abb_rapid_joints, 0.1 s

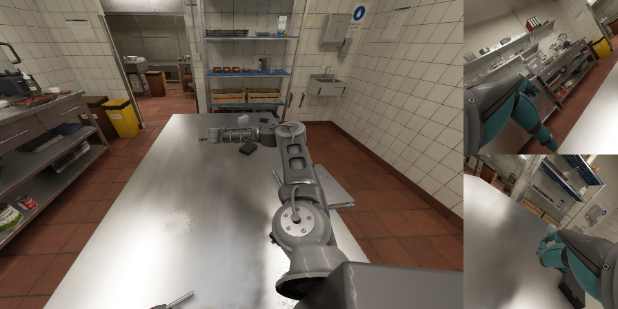R joints 62 103 -80 82 41 -68 94, 302 -886 822, -4 -30 -95, -10 -95 31, 0, tips 33 78 94, 29 110 121, 5 40 64, -10 37 59. L joints 66 77 -64 125 45 -38 45, 569 240 924, 47 -17 -86, -80 32 -50, 96, tips 15 12 123, 22 -106 124, 4 -106 125, -12 -107 122. Torso joints 168. Base. Head -85 37. Camera 168 -87 1348, 7 -80 -60, -100 -9 0
T_ROB_R: MoveAbsJ [61.9,103.5,-79.7,82.2,41.1,-68.5,94.2], vmax, fine, tool0;
T_ROB_R: g_MoveTo 0.0;
T_ROB_R: Set_thumb [32.7,77.9,94.1];
T_ROB_R: Set_index [28.8,109.8,121.2];
T_ROB_R: Set_middle [5.4,39.8,64.1];
T_ROB_R: Set_ring [-9.6,37.5,58.7];
T_ROB_L: MoveAbsJ [66.0,76.6,-64.5,125.2,45.1,-37.9,45.3], vmax, fine, tool0;
T_ROB_L: g_MoveTo 96.0;
T_ROB_L: Set_thumb [15.0,12.2,123.0];
T_ROB_L: Set_index [21.6,-105.6,124.1];
T_ROB_L: Set_middle [4.1,-105.9,125.3];
T_ROB_L: Set_ring [-12.3,-106.7,122.0];
Set_torso [168.3];
Set_base [0.0,0.0,0.0];
Set_head [-85.0,36.6];

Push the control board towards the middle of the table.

T_ROB_R: MoveAbsJ [65.2,103.6,-84.9,74.1,42.8,-60.2,90.0], vmax, fine, tool0;
T_ROB_R: Set_thumb [32.8,77.9,94.0];
T_ROB_R: Set_index [28.7,109.0,121.6];
T_ROB_R: Set_middle [5.4,39.8,64.0];
T_ROB_R: Set_ring [-9.6,37.5,58.6];
T_ROB_L: MoveAbsJ [65.8,76.6,-64.6,125.2,44.6,-37.7,45.5], vmax, fine, tool0;
T_ROB_L: g_MoveTo 95.6;
T_ROB_L: Set_thumb [15.1,12.3,123.3];
T_ROB_L: Set_index [21.5,-105.1,124.5];
T_ROB_L: Set_middle [4.1,-105.6,125.3];
Set_torso [170.6];
Set_base [-0.1,0.0,0.0];
Set_head [-84.9,36.6];
